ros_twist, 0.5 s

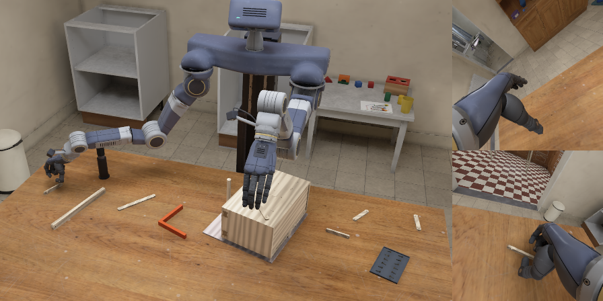R 343 -750 51, 26 -10 -96, -37 -93 0, 20, tips 17 22 106, 17 72 107, 7 43 74, -10 40 66, -22 39 59. L 682 156 452, 0 0 -100, -100 0 0, 96, tips 15 12 123, 21 -106 124, 4 -106 125, -13 -107 122, -28 -104 102. Base. Camera 1698 364 1230, -81 -23 -53, -28 96 2

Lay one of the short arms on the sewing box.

right_twist: {linear: {x: 0.004, y: 0.002, z: -0.082}, angular: {x: 0.00, y: -0.01, z: 0.01}}
right_gripper: {position: 0.021}
right_thumb: {thumb_x: 0.000, thumb_y: 0.000, thumb_z: 0.000}
right_index: {index_x: 0.000, index_y: 0.000, index_z: 0.000}
right_middle: {middle_x: 0.000, middle_y: 0.000, middle_z: 0.000}
right_ring: {ring_x: 0.000, ring_y: 0.000, ring_z: 0.000}
right_little: {little_x: 0.000, little_y: 0.000, little_z: 0.000}
left_twist: {linear: {x: 0.000, y: 0.000, z: 0.000}, angular: {x: 0.00, y: 0.00, z: 0.00}}
left_gripper: {position: 0.096}
left_thumb: {thumb_x: 0.000, thumb_y: 0.000, thumb_z: 0.000}
left_index: {index_x: 0.000, index_y: 0.000, index_z: 0.000}
left_middle: {middle_x: 0.000, middle_y: 0.000, middle_z: 0.000}
left_ring: {ring_x: 0.000, ring_y: 0.000, ring_z: 0.000}
left_little: {little_x: 0.000, little_y: 0.000, little_z: 0.000}
cmd_vel: {linear: {x: 0.000, y: 0.000}, angular: {z: 0.000}}
